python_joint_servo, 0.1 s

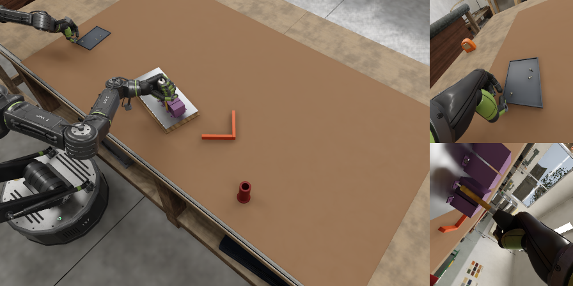R joints 74 77 -94 112 -8 -78 15, 502 -543 919, 17 -98 -8, 98 18 -6, 0, tips 36 65 102, 20 36 70, 5 35 70, -9 31 65, -22 30 62. L joints 67 40 -81 106 31 -88 108, 543 173 779, 16 -14 -98, -79 -61 -4, 1, tips 18 -35 107, 18 -58 108, 6 -43 74, -10 -41 66, -22 -39 59. Torso joints 310. Base. Camera -36 -1171 1863, 42 35 -84, 64 -77 0
right.servo_j([1.299, 1.335, -1.634, 1.950, -0.134, -1.369, 0.264])
right.gripper.move(0.000)
right.move_thumb(0.036, 0.065, 0.102)
right.move_index(0.020, 0.036, 0.070)
right.move_middle(0.005, 0.035, 0.070)
right.move_ring(-0.009, 0.031, 0.065)
right.move_little(-0.022, 0.030, 0.062)
left.servo_j([1.176, 0.690, -1.412, 1.847, 0.539, -1.538, 1.877])
left.gripper.move(0.001)
left.move_thumb(0.018, -0.035, 0.107)
left.move_index(0.018, -0.058, 0.108)
left.move_middle(0.006, -0.043, 0.074)
left.move_ring(-0.010, -0.041, 0.066)
left.move_little(-0.022, -0.039, 0.059)
torso.move(0.310)
base.move(0.000, 0.000, 0.000)

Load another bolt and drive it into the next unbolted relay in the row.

right.servo_j([1.298, 1.334, -1.637, 1.949, -0.141, -1.373, 0.255])
right.move_thumb(0.034, 0.070, 0.099)
right.move_index(0.021, 0.043, 0.056)
right.move_middle(0.005, 0.043, 0.059)
right.move_ring(-0.010, 0.041, 0.054)
right.move_little(-0.021, 0.040, 0.050)
left.move_index(0.018, -0.059, 0.108)
left.move_little(-0.021, -0.039, 0.059)
